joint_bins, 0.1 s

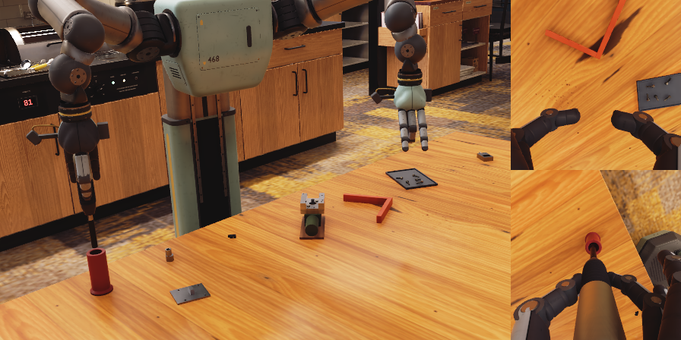R joints 130 53 -148 71 -78 30 -67, 529 -560 231, -5 0 -100, -96 27 5, 19, tips 0 -20 144, 23 77 145, 0 17 145, -23 78 145. L joints 117 36 -127 93 -67 20 110, 575 260 177, 0 -1 -100, -82 57 -1, 32, tips 0 26 129, 23 -102 129, 0 -24 130, -23 -102 129. Torso joints 704. Base. Camera 1766 -872 660, -82 47 -32, 51 86 -6

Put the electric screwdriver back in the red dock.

127 129 128 129 129 127 129 9 128 128 128 128 128 128 128 128 128 128 128 128 128 128 128 128 128 128 128 65 128 128 128 128 128 128 128 128 128 128 128 128 128 128 128 128
